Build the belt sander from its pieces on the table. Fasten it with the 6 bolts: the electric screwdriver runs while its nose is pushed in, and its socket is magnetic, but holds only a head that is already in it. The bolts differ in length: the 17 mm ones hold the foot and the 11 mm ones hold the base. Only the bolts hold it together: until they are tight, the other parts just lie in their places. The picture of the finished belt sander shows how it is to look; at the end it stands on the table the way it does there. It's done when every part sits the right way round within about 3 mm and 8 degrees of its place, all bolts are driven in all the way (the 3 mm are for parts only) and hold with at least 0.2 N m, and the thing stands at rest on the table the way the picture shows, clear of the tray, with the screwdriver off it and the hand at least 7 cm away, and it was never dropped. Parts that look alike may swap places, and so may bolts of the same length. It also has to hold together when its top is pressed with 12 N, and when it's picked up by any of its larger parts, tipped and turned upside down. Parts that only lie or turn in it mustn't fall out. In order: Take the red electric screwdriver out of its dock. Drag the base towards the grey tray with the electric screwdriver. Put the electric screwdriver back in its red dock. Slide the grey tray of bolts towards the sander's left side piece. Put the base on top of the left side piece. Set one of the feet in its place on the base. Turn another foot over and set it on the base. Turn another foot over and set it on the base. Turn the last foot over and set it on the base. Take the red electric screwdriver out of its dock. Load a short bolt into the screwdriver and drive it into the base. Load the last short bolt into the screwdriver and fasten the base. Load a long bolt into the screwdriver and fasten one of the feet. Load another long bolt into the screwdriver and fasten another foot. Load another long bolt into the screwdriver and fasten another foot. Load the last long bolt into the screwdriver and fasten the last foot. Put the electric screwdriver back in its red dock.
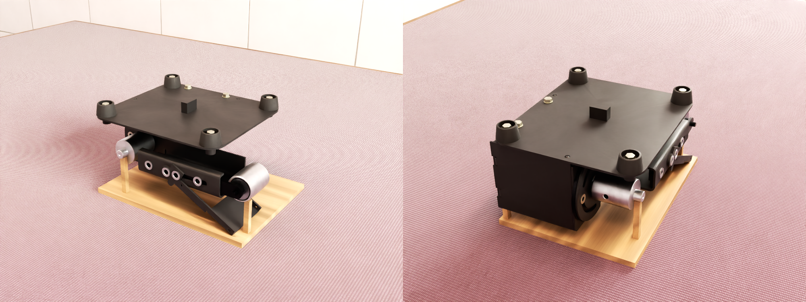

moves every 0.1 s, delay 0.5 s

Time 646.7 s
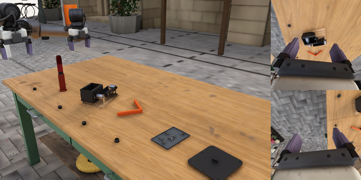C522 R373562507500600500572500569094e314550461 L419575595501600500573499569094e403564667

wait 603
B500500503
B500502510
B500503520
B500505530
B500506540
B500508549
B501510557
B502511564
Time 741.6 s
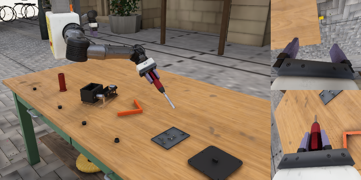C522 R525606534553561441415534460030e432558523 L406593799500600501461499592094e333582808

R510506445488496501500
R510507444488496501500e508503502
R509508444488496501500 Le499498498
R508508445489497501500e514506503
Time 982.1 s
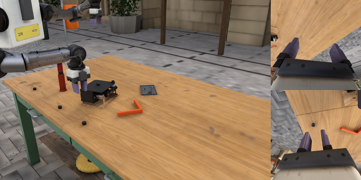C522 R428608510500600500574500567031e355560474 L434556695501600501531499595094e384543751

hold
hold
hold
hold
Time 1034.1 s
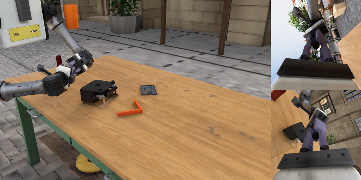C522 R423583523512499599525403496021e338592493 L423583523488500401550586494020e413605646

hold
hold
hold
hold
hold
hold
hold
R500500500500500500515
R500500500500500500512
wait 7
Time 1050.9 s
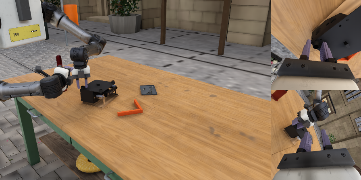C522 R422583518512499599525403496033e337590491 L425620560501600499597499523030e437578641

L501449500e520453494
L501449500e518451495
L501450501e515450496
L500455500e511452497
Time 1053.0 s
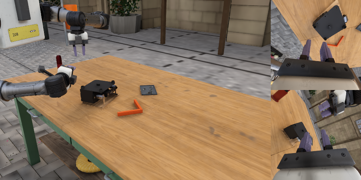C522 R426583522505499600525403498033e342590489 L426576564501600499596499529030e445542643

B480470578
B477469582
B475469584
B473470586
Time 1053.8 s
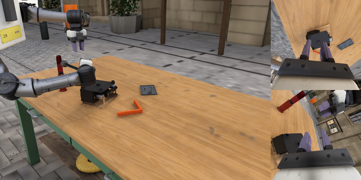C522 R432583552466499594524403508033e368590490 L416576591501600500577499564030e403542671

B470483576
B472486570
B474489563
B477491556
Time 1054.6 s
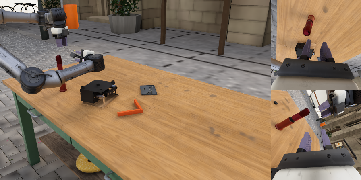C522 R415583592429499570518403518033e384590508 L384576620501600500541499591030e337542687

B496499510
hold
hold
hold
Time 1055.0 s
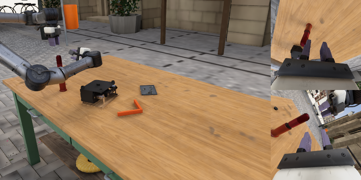C522 R406583603421499561516403520033e386590516 L372576627501600500530499595030e318542688

hold
hold
hold
hold
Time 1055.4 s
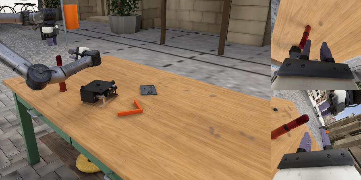C522 R405583604420499560516403520033e386590517 L370576628501600500528499596030e315542688

hold
hold
hold
hold
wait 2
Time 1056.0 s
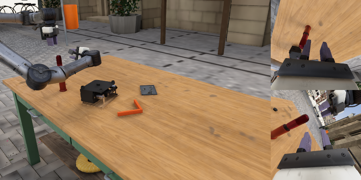C522 R405583604420499560516403520033e386590517 L370576628501600500528499596030e315542688

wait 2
L497504499500500500505
L492511497
L484522494
L476534492
L469543490
L466544488
L465543486
L465543486
L466544487
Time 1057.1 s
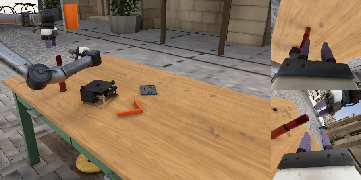C522 R405583604420499560516403520033e386590517 L366582626501600500528499596035e312548689

L467544488
L470545490
L474547491e486525496
L480544493
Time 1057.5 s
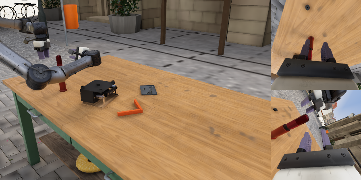C522 R405583604420499560516403520033e386590517 L352600621501600500528499596035e306560690

L488535496
L494522499
L498510500
hold
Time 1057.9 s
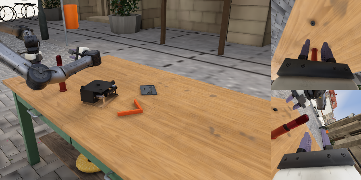C522 R405583604420499560516403520033e386590517 L339619616501600500528499596035e299572689

hold
hold
hold
hold
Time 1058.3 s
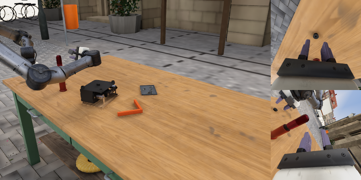C522 R405583604420499560516403520033e386590517 L334631615501600500529499596035e297577687

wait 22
L500501500
L500505500
L501510500
L501517500
L501521500
L500520500
L500516500
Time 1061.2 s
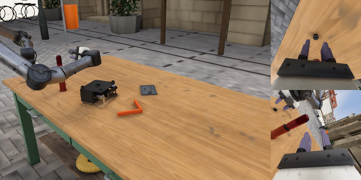C522 R405583604420499560516403520033e386590517 L334632615501600500529499596035e296577687

L499511500
L499508500
L500505499
L501503499
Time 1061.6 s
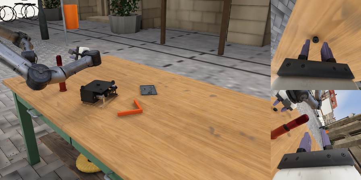C522 R405583604420499560516403520033e386590517 L335639615501600500529499596035e295580686

L501502500
hold
L499501500
hold
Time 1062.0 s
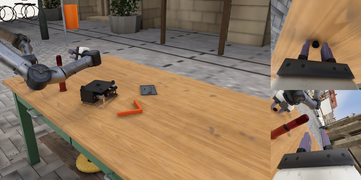C522 R405583604420499560516403520033e386590517 L334643615501600500528499596035e294582685

hold
hold
hold
hold
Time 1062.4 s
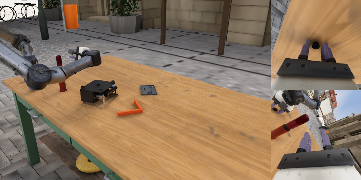C522 R405583604420499560516403520033e386590517 L335644615501600500529499596035e294582685

hold
hold
hold
hold
hold
hold
hold
L500500500500500500464
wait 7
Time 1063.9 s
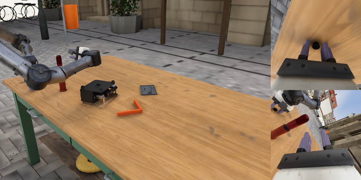C522 R405583604420499560516403520033e386590517 L334644615501600500529499596032e294582685

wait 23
R499500499500500500503 L500499500
R495502494499501501500 L500495501
R489506486498503501500 L501489500
R481510474497505502500 L503479497496497498500
R474513464496507504503 L506470492490494495500e495491510
R471515459495510505495 L512465486482489491500
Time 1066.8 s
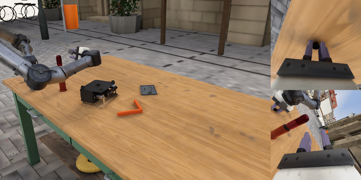C522 R405583604420499560516403520033e386590517 L334644615501600500529499596020e294582685

R471515459494511506500 L517464480474485488500
R471515459494511506500 L521469476469482487500
R470515459495511507500 L524474475466482487500
R468515463496510506500 L524477474464483489500
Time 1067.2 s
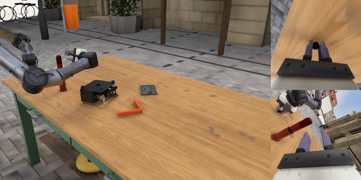C522 R400586597423500564519404522036e380594503 L335638614503600497526502597020e293580687

R466515470496509506500e466487453 L524477474463484491500e474522493
R468513483497507505500 L523477475462486492500
R474509495498505504500 L523476477462487493500
R484505503499503502500 L523476477462490495500
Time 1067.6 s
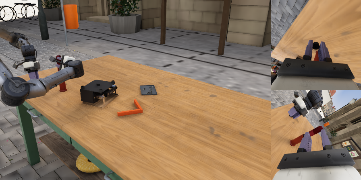C522 R388592580434500575530408526031e366594477 L343624606523591465508534593020e283584690

R492502505 L524474476462492496500
R498500504 L524474476465494497500
L521475478470496498500e509514480
R499500501 L515480483478497498500
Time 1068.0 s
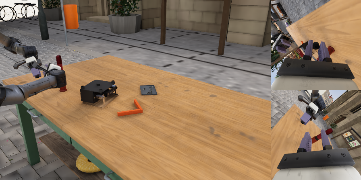C522 R375598569444499583541413527031e354591463 L352614596544559432498576565020e274593685

L509485488485498499500
R499500500 L504491493492499499500
L502497498
hold
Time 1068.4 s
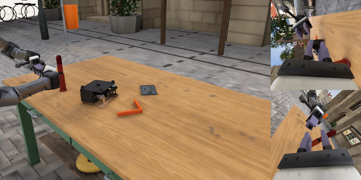C522 R371598571446499584542413527031e353591463 L362604586554517417498598519020e277598678

hold
hold
hold
hold
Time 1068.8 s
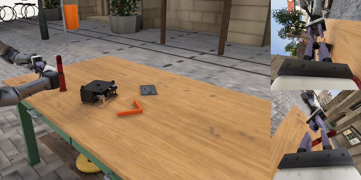C522 R371599571445499584542413527031e353591463 L365598582556501417500600501020e276604671

hold
hold
hold
hold
hold
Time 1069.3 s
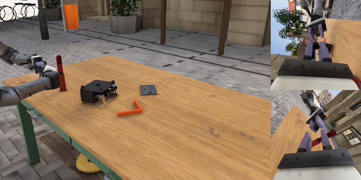C522 R371598571445499584542413527031e353591463 L365599582556501417500600501020e276604671

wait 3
R498500503
R496501508
R493501513
R491500517
R491500517
R492499515
R494500511
R496500507
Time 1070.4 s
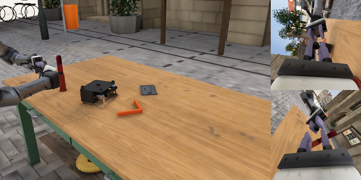C522 R369599574445499584542413527031e353593465 L365599582556501417500600501020e276604671

R497500505
R498500503
R499500502
R499499501
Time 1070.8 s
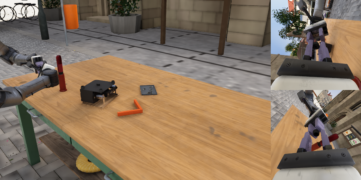C522 R366599580445499584542413527031e354596469 L365599582556501417500600501020e276604671

R500499501
hold
hold
hold
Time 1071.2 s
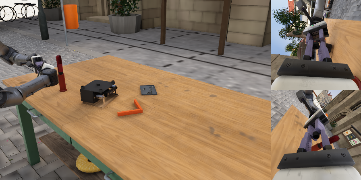C522 R365599582445499584542413527031e354596470 L365599582556501417500600501020e276604671

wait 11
R500500500500500500470
hold
hold
hold
hold
hold
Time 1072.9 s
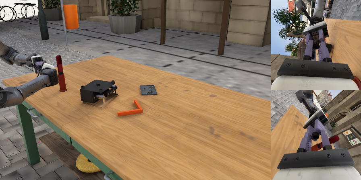C522 R365598582445499584542413527031e354596470 L365599582556501417500600501020e276604671

hold
hold
hold
hold
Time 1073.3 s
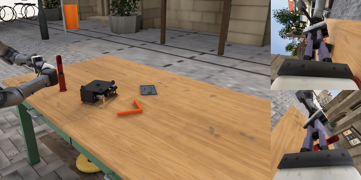C522 R365598582445499584542413527019e354596470 L365599582556501417500600501020e276604671

hold
hold
hold
hold
hold
L500500500500500500515
L500500500500500500511
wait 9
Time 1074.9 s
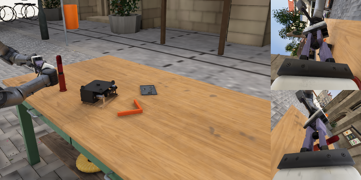C522 R365598582445499584542413527019e354596470 L365599582556501417500600501031e276604671

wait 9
R501500498 L499500501
R503500495 L498500502
R508500490499500499500 L496500505
R515500485498500497500 L494500508
R525501484495499492500 L493500509
R538501486490499485500 L494501508500501500500
R548501493485498478500 L497501505
R553501501482496474500 L500500502500500500500
R554501508480494471500
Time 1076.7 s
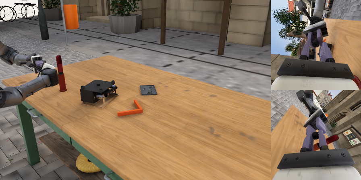C522 R367598579445500584541413527019e355594467 L364599584556501417500600501031e273604673

R554501513478493469500
R553502515476491468500
R551504515475489469500
R551505516474488470500
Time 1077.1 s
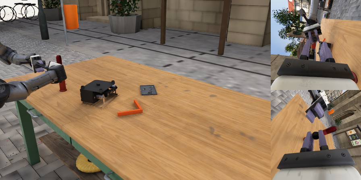C522 R383599575447526580519411542019e368584468 L362599586555501417500600501031e271604673

R552505517474487472500
R552507518474486475500
R550513518475486478500
R543519516478488482500
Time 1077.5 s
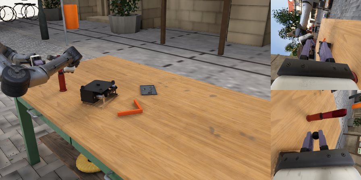C522 R405600580459569559477429567019e386577484 L362599586555501417500600501031e271604673

R532524512482490486500
R520524508488493491500
R508518504494496496500
R502511501
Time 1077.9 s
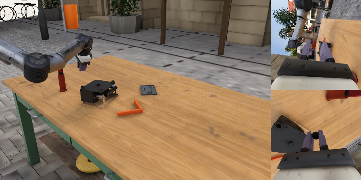C522 R426603587483596524444471577019e398570507 L362599586555501417500600501031e271604673

R500506500
R500504500500500500500
R499502500
hold
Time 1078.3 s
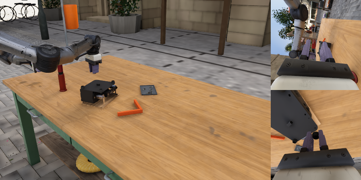C522 R439612591499600500432499573019e400568520 L362599586555501417500600501031e271604673

hold
hold
hold
hold
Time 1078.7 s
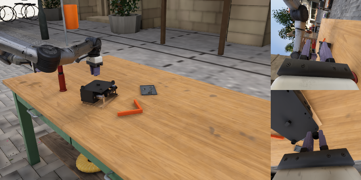C522 R439614591500600500431500573019e399569520 L362599586555501417500600501031e271604673

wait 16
R500502500
R501506500
R501510500
R501513500
R500513500
R500510500
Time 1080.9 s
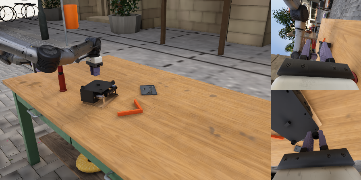C522 R439614591500600500431500573019e399569520 L362599586555501417500600501031e271604673

R500506500
R499504500
hold
R499502500
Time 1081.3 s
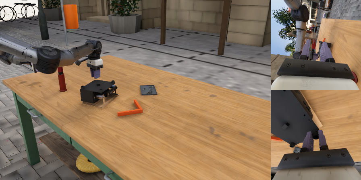C522 R439619591499600500431500573019e398571521 L362599586555501417500600501031e271604673

hold
R500501500
hold
hold
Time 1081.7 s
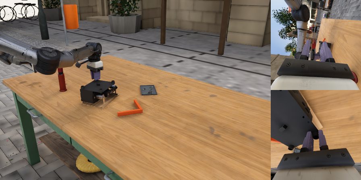C522 R439621591500600500431500573019e398571521 L362599586555501417500600501031e271604673

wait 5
R500500500500500500514
R500500500500500500512
hold
hold
hold
hold
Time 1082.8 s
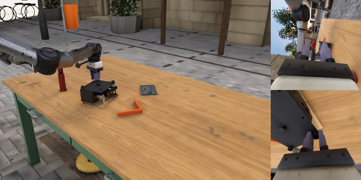C522 R439621591499600500431500573019e398572521 L362599586555501417500600501031e271604673

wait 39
R500498500 L498500503501500501500
R500494500 L494501512504500503500
R499486501500499500519 L489502524509500506500
R497475502500497500500 L483503538515500510500
R492465503500494500500e507485494 L478504548521501513500e488453548
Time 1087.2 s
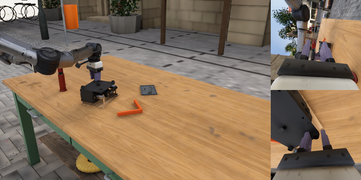C522 R439621591499600500431500573031e398572521 L362599586555501417500600501031e271604673

R483459505500490500500 L475507552526500516500
R473459508500485500500 L474508552529500519500
R465461512500481500500 L475508553531500521500
R461463516500478501500 L475506557533500521500
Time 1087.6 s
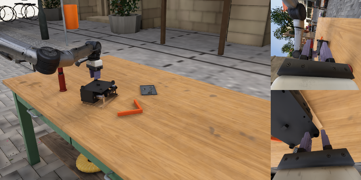C522 R438617591499600500431500572032e398571520 L359599592555511417494599509031e271598681

R459465518500476501500e507481506 L474506559534500521500
R456469517500475500500e509474507 L472505559533501522500
R455471516500474500500e509471509 L471504557532501522500
R453474516499474501500e509470512 L471503556530501520500
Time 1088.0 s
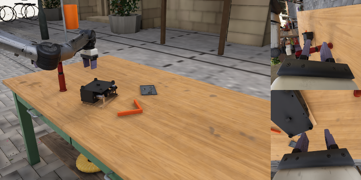C522 R428599594500600500418500557050e401564518 L347602616545558432468582548031e264576701

R451476517499475501500e507474517 L472502555527500517500
R450481518500477501500e505476521 L474502550522500515500
R450489519500480501500e502483524 L480501539515501511500
R457498517500483501500 L487501527509501507500
